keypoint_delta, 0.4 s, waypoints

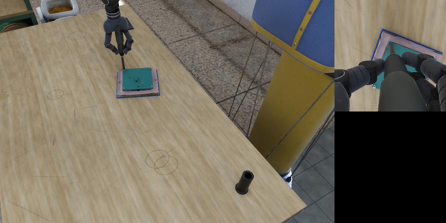R -224 766 1080, 3 100 2, 91 -3 40, 19, tips 0 -18 176, 15 26 177, -15 20 178. Base. Camera 1696, 1 75 66, 100 -1 0

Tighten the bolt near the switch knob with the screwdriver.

R499501498514500506487501494t500520490i500493499m500480492 B500501500
